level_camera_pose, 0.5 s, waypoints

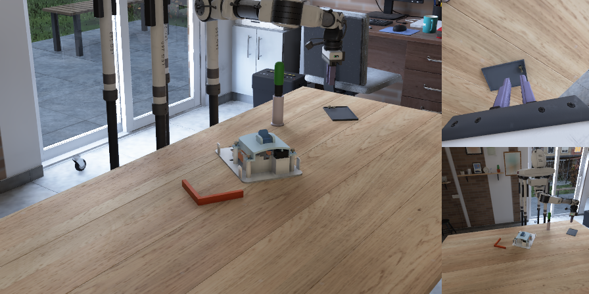R 409 660 2298, 1 100 0, -10 0 99, 20. Base. Camera 779, 0 37 93, 100 0 0
R602665825501600500490500599020 B500500500

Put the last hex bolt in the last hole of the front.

R604677829500600500482500598020
